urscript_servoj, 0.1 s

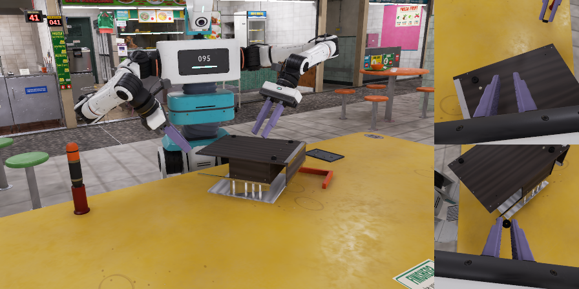R joints 56 40 -42 87 -81 98 -46, 468 -148 183, -19 60 -78, 97 1 -22, 17. L joints 103 52 -107 108 -70 46 -7, 490 94 208, 19 -58 -79, -83 -52 18, 27. Torso joints 351. Base. Camera 1507 -321 500, -93 25 -29, 27 96 -4
servoj([0.9707, 0.6989, -0.7285, 1.5155, -1.4116, 1.7161, -0.8054]) # right
rq_move(221) # right
servoj([1.7954, 0.9127, -1.8639, 1.8912, -1.2208, 0.7969, -0.1218]) # left
rq_move(201) # left
set_torso([0.351])
set_base([0.000, 0.000, 0.0000])

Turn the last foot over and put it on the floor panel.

servoj([0.9207, 0.6884, -0.6341, 1.4435, -1.2427, 1.7177, -0.9477]) # right
rq_move(231) # right
servoj([1.6530, 1.0867, -1.7899, 2.0288, -1.1491, 0.6047, -0.3564]) # left
